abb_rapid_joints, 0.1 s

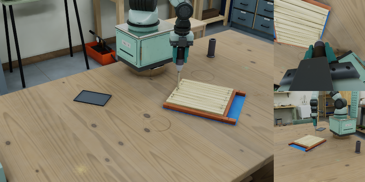R joints 52 35 56 141 120 -33 -92, 303 -52 183, -1 0 -100, -56 -83 0, 36. Camera 1258 -960 778, -71 50 -50, 58 82 0
MoveAbsJ [52.2,35.3,56.1,140.6,119.7,-33.3,-91.8], vmax, fine, tool0;
g_MoveTo 36.3;

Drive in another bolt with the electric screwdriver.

MoveAbsJ [53.8,35.6,56.9,139.5,120.8,-34.4,-94.3], vmax, fine, tool0;
g_MoveTo 26.3;
